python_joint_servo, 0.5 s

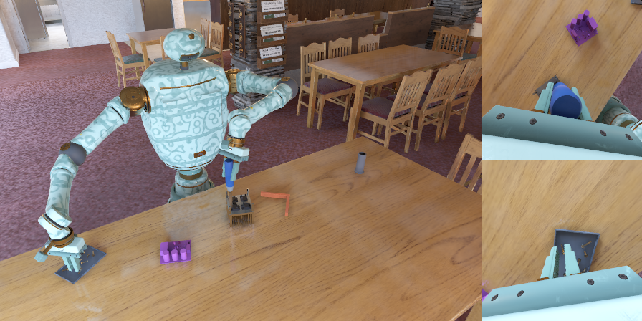R joints 46 63 -43 55 101 -92 50, 446 -609 47, 0 0 -100, -61 -79 0, 13. L joints 105 20 -102 100 111 -71 31, 478 -18 230, 13 -31 -94, -93 -36 -1, 32. Torso joints 321. Base. Camera 1409 -492 930, -74 42 -52, 50 86 -2
right.servo_j([0.801, 1.098, -0.756, 0.968, 1.754, -1.603, 0.875])
right.gripper.move(0.013)
left.servo_j([1.839, 0.345, -1.775, 1.751, 1.933, -1.242, 0.545])
left.gripper.move(0.032)
torso.move(0.321)
base.move(0.000, 0.000, 0.000)

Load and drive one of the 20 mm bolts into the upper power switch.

right.servo_j([0.802, 1.102, -0.755, 0.977, 1.758, -1.608, 0.882])
left.servo_j([1.715, 0.364, -1.634, 1.752, 1.893, -1.382, 0.576])
left.gripper.move(0.000)
torso.move(0.319)
